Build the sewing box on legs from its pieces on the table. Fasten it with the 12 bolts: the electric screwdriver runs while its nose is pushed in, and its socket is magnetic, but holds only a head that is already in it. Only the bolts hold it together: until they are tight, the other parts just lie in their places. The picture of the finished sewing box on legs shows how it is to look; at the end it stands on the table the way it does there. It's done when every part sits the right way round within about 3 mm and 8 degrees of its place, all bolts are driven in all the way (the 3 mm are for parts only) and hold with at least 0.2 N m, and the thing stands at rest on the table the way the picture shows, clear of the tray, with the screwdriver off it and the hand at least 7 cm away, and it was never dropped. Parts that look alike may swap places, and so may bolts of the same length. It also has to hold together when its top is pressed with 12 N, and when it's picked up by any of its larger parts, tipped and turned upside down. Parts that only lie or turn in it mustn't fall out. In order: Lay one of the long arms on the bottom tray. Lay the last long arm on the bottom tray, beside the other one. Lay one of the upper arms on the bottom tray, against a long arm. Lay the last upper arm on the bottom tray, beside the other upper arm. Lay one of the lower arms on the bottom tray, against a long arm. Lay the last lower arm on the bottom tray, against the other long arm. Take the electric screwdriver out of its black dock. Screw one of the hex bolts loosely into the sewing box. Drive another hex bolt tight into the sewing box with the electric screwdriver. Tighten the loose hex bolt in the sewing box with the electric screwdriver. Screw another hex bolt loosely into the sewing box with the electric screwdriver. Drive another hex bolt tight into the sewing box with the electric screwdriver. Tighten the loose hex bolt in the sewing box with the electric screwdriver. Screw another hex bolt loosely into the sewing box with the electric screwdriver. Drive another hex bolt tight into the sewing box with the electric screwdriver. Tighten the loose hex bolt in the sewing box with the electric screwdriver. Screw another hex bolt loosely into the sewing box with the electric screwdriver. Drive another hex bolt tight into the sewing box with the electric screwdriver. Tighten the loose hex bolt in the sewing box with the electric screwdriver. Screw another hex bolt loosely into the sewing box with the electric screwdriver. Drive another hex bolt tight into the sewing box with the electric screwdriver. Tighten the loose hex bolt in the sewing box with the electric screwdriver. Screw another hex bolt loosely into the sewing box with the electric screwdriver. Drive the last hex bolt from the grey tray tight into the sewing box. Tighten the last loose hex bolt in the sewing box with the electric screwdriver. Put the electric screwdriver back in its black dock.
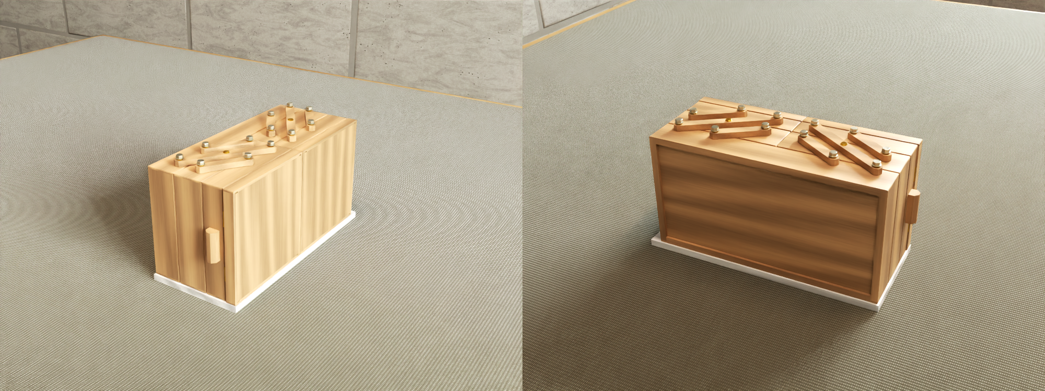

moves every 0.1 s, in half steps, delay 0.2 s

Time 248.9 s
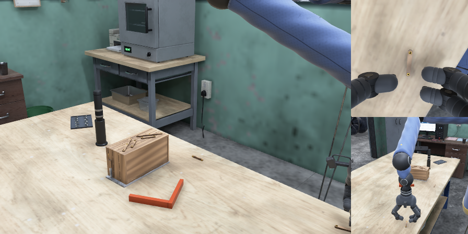C522 R613637426500600500542500591027t500474659i515524660m485525660e532499474

R491530502504502499500t500502500i500496500m500495500
R496524501502502500500t500502500
R500518500t500499499i500499500m500499500
R502512500t500502498i500497499m500498499
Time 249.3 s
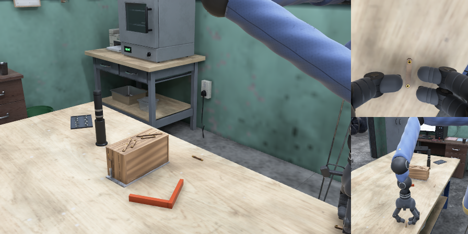C522 R611644427502600503544496590016t500480659i515519660m485519660e531504475

R502508500t500503498i500497499m500498499
Ri500497499
Rm500498499
Rt500499502i500501501m500501501
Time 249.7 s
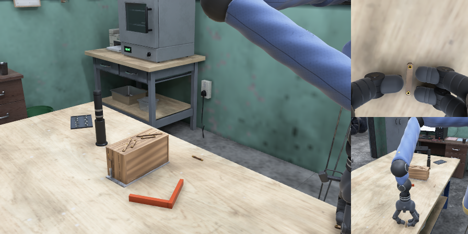C522 R610647427502600503544497590012t500482657i515516659m485517659e531506475

Ri500502501m500501501
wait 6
Rt500502500i500499500m500499500
Rt500506500i500495500m500495500
hold
Rt500505500i500495500m500495500
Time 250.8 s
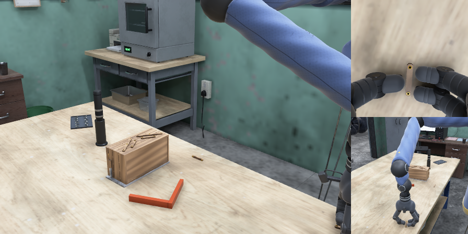C522 R610647427502600503544497590011t500483659i515517660m485516660e531506475

Rt500504500i500495500m500495500
Rt500503500i500495500m500495500
Rt500500499i500499500m500499500
Rt500502497i500498498m500498498
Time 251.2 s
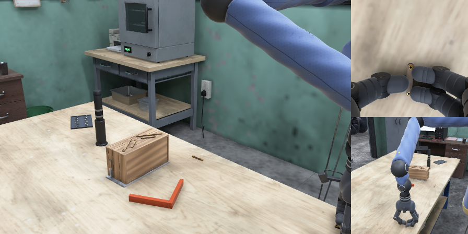C522 R610647427502600503544497590001t500488660i515511661m485511661e531506475

hold
Rt500504497i500497498m500497498
hold
Rt500504498
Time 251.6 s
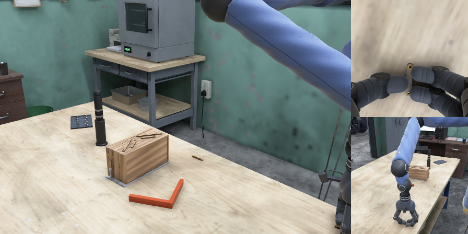C522 R610647427502600503544497590001t500487658i515511660m485511660e531506475

hold
hold
hold
hold
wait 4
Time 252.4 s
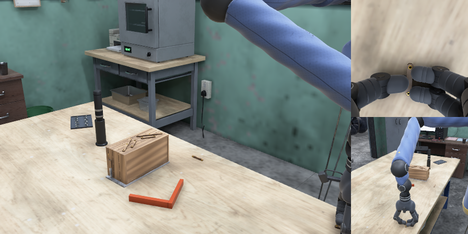C522 R610647427502600503544497590001t500487659i515511660m485511660e531506475

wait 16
R502494500
R500484500m500496498
R495474503500498500500e492476509
R479462516498496500500
R460452529498492500500t500504498
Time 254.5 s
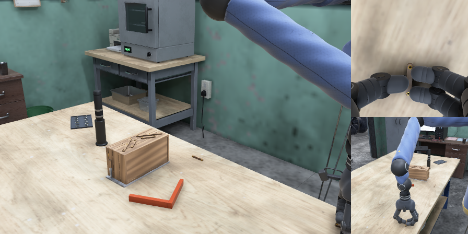C522 R609643428502600503543497590001t500487659i515511660m485511660e530503475

R446442541498490500500
R437438545496488499500
R434436547496488499500e455436597
R434436547496488499500
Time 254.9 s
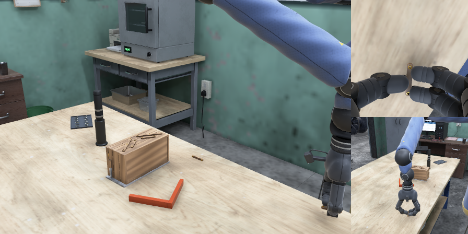C522 R598632436502600500537499593001t500487659i515511660m485511660e522492491

R434440547498486500500
R430446548498486500500e467450610
R425454551496486499500
R422462557496488499500e474464625
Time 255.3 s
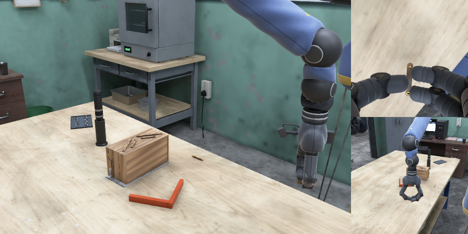C522 R583620446502600497527502596001t500487659i515511660m485511660e514479513

R420470558496488499500
R418476556496486501500
R418484556498486502500
R418488556498488502500e498492620
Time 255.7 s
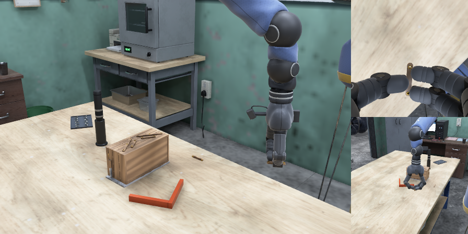C522 R562613460503600493516506599001t500487659i515511660m485511660e509473541

R418492558496488501500
R418496558496488501500e507500617
R416496557496488501500
R418496558498488502500e511524614
